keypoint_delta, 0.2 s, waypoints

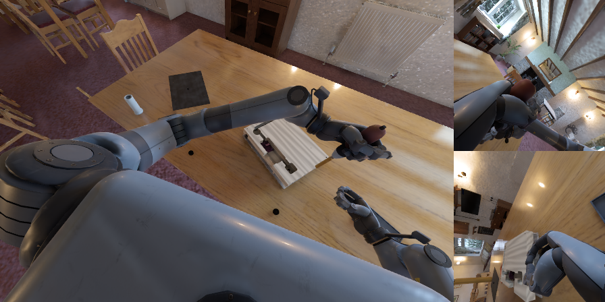R 376 532 125, -76 -6 65, 51 56 65, 0, tips 18 39 107, 24 50 109, 6 43 72, -13 41 64. L 322 311 129, 16 0 -99, -98 -6 -16, 0, tips 39 -59 104, 24 -36 71, 6 -35 70, -12 -32 64. Base. Head 21 62. Camera 647, 0 88 47, 100 0 0

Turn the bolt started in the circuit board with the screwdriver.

R500489497502512503503512502t500500500i500500500m500500499r500500500 L480518527480504499480506496t498495498i499493485m502490487r501488489
